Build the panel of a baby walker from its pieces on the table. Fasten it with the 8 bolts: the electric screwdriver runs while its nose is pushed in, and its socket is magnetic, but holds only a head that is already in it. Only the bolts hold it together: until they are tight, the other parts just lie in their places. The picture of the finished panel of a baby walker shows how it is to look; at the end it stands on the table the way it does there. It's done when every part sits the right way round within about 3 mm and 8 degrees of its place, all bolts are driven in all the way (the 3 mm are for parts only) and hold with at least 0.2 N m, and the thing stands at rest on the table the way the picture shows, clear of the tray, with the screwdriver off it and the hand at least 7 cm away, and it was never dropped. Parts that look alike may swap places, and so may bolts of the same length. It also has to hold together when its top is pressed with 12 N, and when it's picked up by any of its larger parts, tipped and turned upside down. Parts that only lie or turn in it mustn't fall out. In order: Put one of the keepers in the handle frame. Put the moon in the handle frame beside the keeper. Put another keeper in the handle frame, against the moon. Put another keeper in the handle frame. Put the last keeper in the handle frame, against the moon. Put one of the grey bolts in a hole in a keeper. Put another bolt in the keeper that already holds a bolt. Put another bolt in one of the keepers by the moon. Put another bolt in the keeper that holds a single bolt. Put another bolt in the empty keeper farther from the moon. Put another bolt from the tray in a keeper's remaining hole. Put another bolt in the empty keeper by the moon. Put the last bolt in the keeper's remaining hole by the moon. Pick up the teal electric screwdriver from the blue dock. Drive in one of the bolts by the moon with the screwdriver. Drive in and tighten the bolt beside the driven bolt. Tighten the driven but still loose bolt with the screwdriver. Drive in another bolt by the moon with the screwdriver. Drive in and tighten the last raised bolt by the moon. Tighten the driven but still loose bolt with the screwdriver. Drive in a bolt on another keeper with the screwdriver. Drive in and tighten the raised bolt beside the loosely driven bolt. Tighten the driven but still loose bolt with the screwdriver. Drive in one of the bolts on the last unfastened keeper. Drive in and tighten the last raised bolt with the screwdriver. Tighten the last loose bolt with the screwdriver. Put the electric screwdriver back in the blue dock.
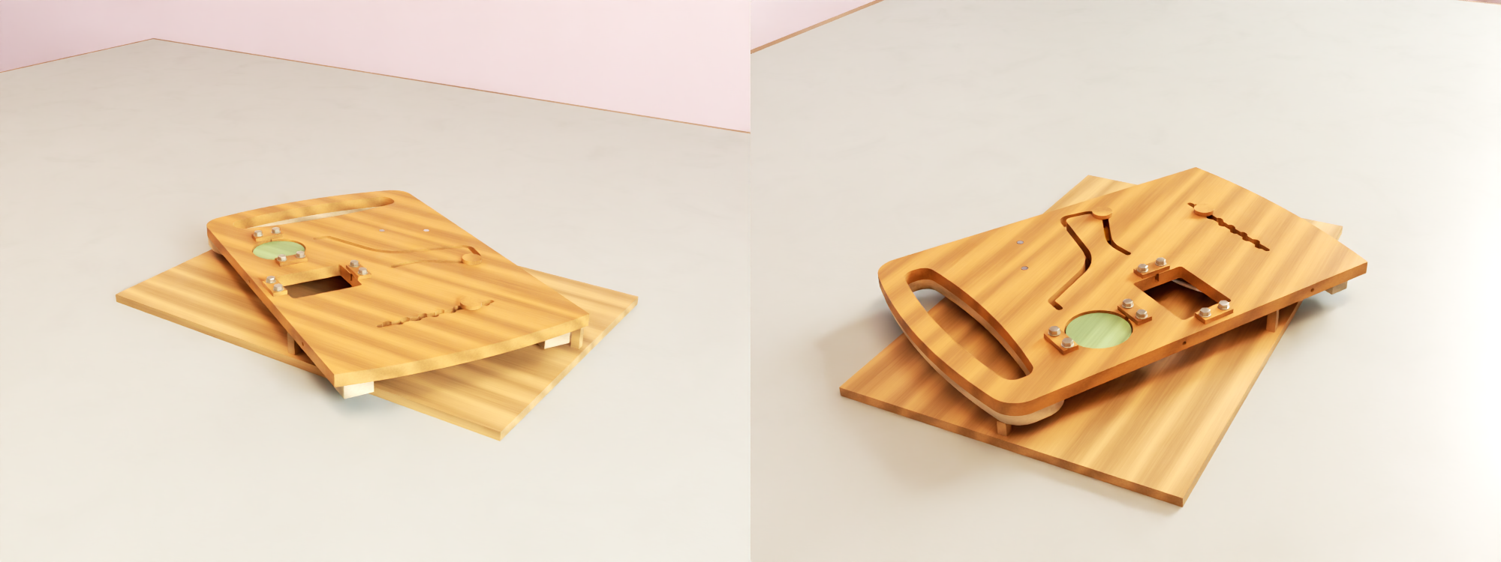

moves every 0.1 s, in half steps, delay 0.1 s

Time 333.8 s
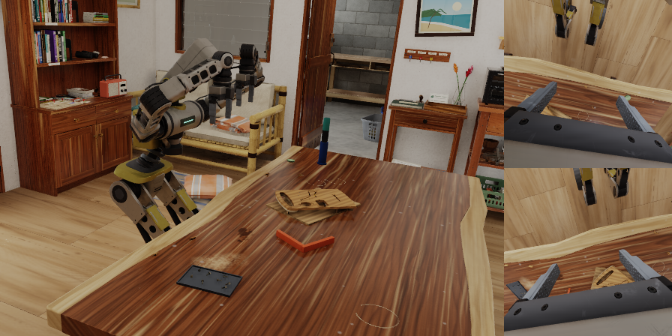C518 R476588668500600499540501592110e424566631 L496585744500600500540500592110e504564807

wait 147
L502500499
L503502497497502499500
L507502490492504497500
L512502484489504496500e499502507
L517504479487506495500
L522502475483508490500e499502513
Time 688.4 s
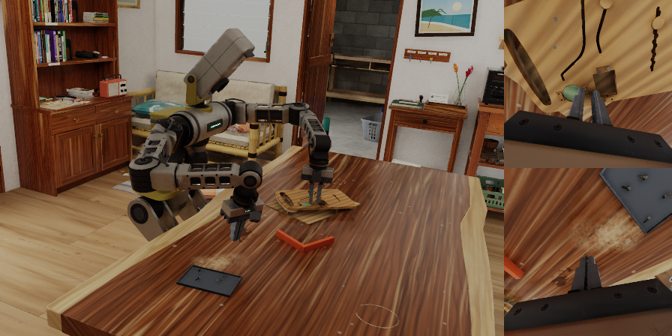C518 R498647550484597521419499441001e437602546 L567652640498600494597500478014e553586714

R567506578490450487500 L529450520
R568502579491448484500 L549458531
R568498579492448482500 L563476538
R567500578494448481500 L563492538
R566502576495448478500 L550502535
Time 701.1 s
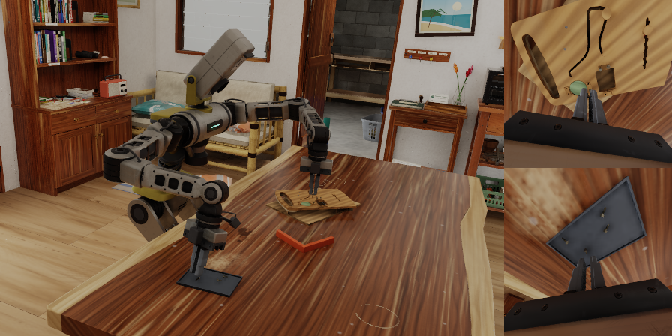C518 R475655512482596480575500434009e417596548 L565645642498600494597500478005e552582716

hold
R502500499
hold
hold
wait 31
R498504501 L502504504
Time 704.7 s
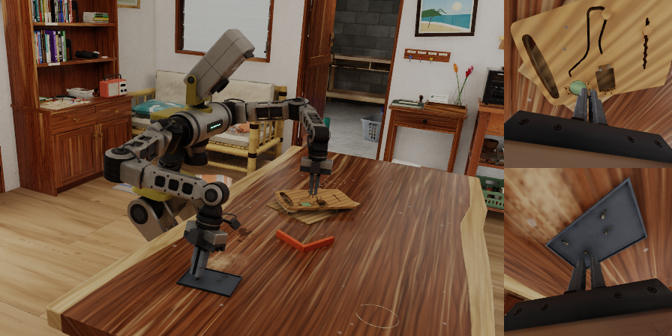C518 R475656512482596480575500434009e417597548 L565645642498600494597500478005e552582716

R498508501 L504514514
R497510499 L505520515
R499510498 L504516509
R498512496 L501512502
R498510496 L497510499
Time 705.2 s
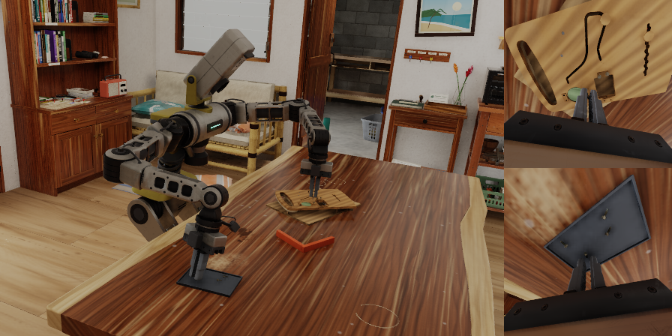C518 R474659512482596480575500434009e417597548 L566648644498600494597500478005e553584718

R497506499 L497510499
R500504500 L498508501
R501504502
L501502502
R500500500 L500502500
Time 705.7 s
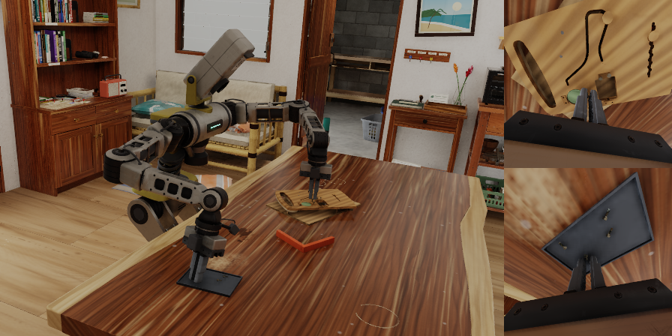C518 R474660512482596480575500434009e417597548 L565650644499600494597500478005e553585718

L500502500
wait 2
L499500498
L501502497
hold
L503502501
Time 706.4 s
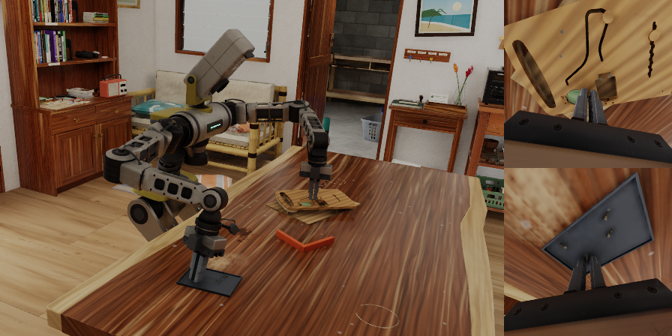C518 R474660512482596480575500434009e417597548 L565651644498600494597500478005e553585718

hold
L501502502
hold
L498502501
hold
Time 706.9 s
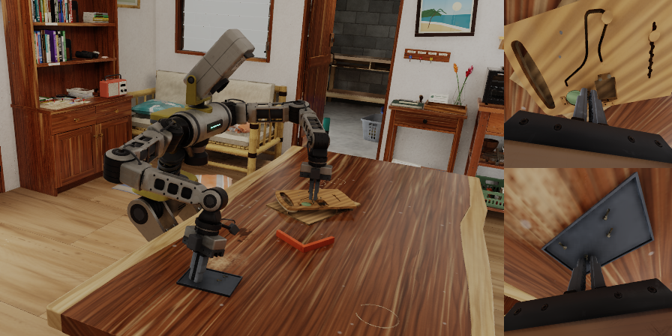C518 R474660512482596480575500434009e417597548 L566651644498600494597500478005e553585718

hold
L502502499
hold
L500500500
hold
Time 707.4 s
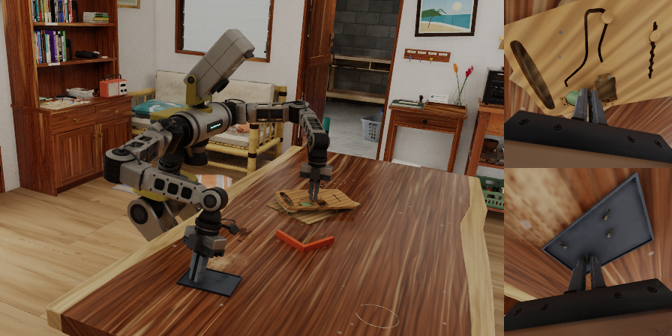C518 R474660512482596480575500434009e417597548 L566651644498600494597500478005e553585718

hold
hold
hold
hold
hold
